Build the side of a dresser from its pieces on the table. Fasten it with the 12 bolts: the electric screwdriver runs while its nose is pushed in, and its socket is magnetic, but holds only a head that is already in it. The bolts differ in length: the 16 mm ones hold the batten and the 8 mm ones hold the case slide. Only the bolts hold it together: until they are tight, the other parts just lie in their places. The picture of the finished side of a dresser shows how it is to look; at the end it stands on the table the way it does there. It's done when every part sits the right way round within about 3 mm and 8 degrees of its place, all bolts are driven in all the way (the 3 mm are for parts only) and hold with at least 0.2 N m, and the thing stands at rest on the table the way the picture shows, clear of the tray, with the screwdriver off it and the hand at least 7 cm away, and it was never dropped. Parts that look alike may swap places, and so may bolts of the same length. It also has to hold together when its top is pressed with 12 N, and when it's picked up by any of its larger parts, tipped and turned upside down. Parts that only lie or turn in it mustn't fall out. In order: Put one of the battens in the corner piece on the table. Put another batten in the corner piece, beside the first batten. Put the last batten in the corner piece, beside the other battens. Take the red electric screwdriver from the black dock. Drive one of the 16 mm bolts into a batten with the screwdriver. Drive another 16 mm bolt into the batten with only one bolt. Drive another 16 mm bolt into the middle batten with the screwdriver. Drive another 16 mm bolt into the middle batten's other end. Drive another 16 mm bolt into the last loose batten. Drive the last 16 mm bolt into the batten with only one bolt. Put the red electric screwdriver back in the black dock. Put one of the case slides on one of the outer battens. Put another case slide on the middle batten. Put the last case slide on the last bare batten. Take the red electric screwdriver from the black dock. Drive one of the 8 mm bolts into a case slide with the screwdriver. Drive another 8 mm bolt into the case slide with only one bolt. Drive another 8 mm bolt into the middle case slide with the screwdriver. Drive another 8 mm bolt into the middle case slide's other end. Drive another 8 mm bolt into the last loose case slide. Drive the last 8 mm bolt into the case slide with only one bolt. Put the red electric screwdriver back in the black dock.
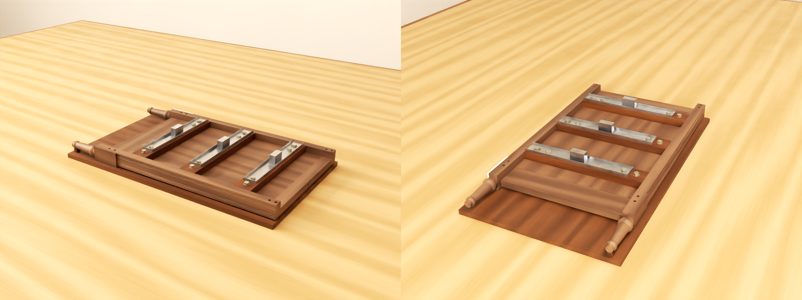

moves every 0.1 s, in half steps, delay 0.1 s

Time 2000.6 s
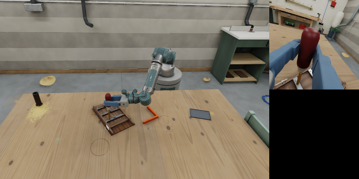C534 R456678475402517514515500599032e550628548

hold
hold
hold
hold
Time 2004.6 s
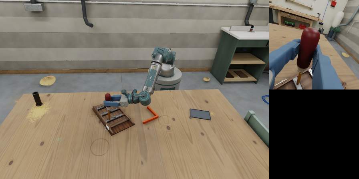C534 R455678475402517514515500599032e550628548

hold
hold
hold
R502498502
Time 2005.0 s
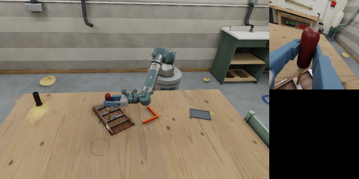C534 R455678475402517514515500599032e550628548

R502502502
R502506502
R502508502
hold
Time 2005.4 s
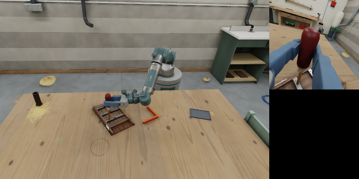C534 R455678475402517514515500599032e550629547

hold
R500506502
hold
hold
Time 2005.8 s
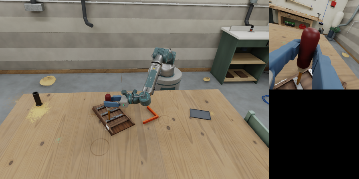C534 R455679475402517514515500599032e550629547

R503504504
hold
hold
R500506502
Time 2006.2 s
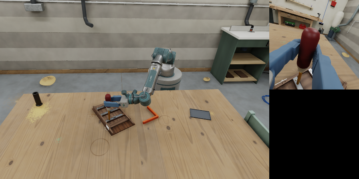C534 R455679475402517514514501599032e550629547

hold
hold
hold
hold
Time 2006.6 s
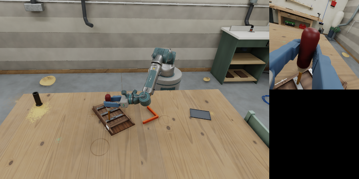C534 R455679475402517514514500599032e550629547

hold
R502506502
hold
hold
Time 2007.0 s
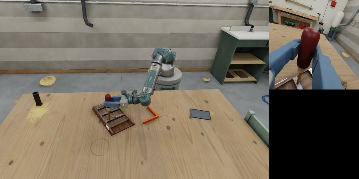C534 R455679475402517514515500599032e550629547

hold
hold
hold
hold
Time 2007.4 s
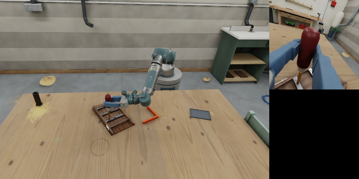C534 R455679475402517514515500599032e550629547

hold
R503506504
hold
hold
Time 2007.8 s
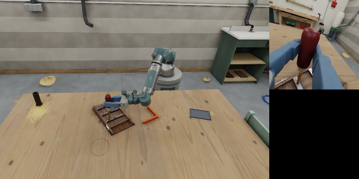C534 R455680475402517514514501599032e550629547

hold
hold
hold
hold
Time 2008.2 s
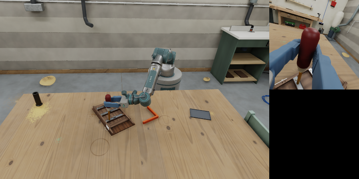C534 R456680475402517514514501599032e550629547

hold
R500506502
hold
hold
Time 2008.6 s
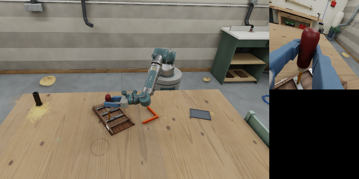C534 R455680475402517514514501599032e550629547

hold
hold
hold
hold
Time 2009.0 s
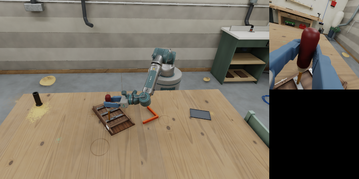C534 R455680475402517514514500599032e550629547

hold
hold
hold
hold
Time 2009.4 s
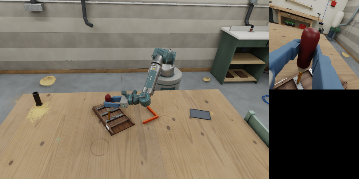C534 R455680475402517514514500599032e550629547

R503502504
R503500504
R501498504
R499498504
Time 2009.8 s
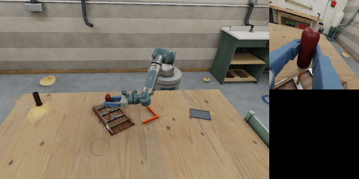C534 R455679475402517514514501599032e550629547

R495498505499500496500
R491500505499500492500
R485500506498500488500
R483502507498500486500
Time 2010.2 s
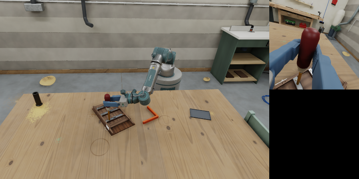C534 R454679476403521514514501599032e548627548

R481504505500500484500
R481504505498500484500
R479506507497500482500
R479506507497500482500
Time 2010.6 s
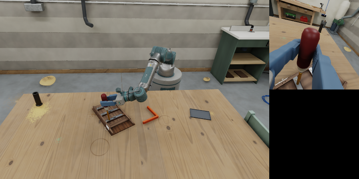C534 R450680476406532514515501599032e546627550

R479506505497498482500
R481506505498498484500
R483504505498500486500
R486502504498500488500
